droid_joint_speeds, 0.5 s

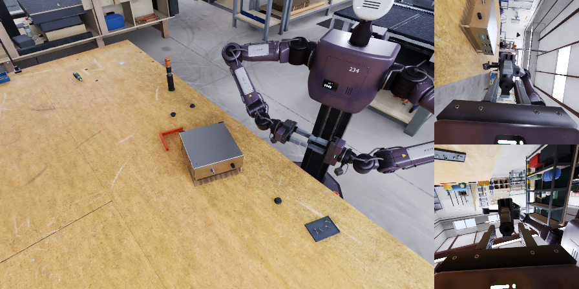R joints 76 66 -118 122 14 36 58, 357 -11 984, 0 100 0, -100 0 0, 50. L joints 77 65 -119 122 14 35 148, 358 6 984, 0 -100 -1, 0 -1 100, 32. Torso joints 704. Base. Camera 1230 158 1748, -58 -42 -70, -59 81 0

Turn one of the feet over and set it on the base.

[0.00, -0.01, 0.00, 0.00, 0.00, -0.01, 0.00, 0.59, 0.00, 0.00, 0.00, 0.00, 0.00, 0.00, 0.00, 0.75, 0.000, 0.000, 0.000, 0.000]
